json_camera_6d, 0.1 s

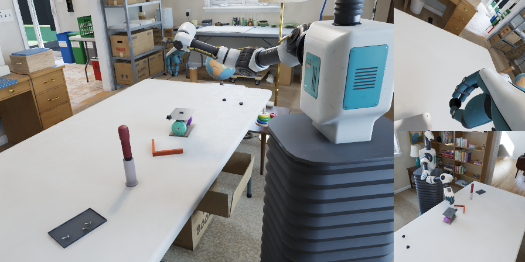R -112 -284 1553, 4 90 43, -59 -33 74, 14, tips 16 34 124, 23 62 125, 6 63 125, -10 43 56, -22 42 51. Base. Camera 682, -4 -90 -43
{"arm": {"position": [-0.112, -0.284, 1.553], "rotation": [-0.810, 0.280, -0.516, -0.585, -0.326, 0.742], "gripper": 0.014, "thumb": [0.016, 0.034, 0.124], "index": [0.023, 0.062, 0.125], "middle": [0.006, 0.063, 0.125], "ring": [-0.010, 0.043, 0.056], "little": [-0.022, 0.042, 0.051]}, "base": [0.000, 0.000, 0.000]}

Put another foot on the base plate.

{"arm": {"position": [-0.114, -0.240, 1.573], "rotation": [-0.810, 0.280, -0.516, -0.585, -0.326, 0.742], "gripper": 0.000, "thumb": [0.016, 0.041, 0.122], "index": [0.023, 0.059, 0.124], "middle": [0.006, 0.059, 0.124], "ring": [-0.010, 0.043, 0.056], "little": [-0.021, 0.041, 0.051]}, "base": [0.000, 0.000, 0.000]}
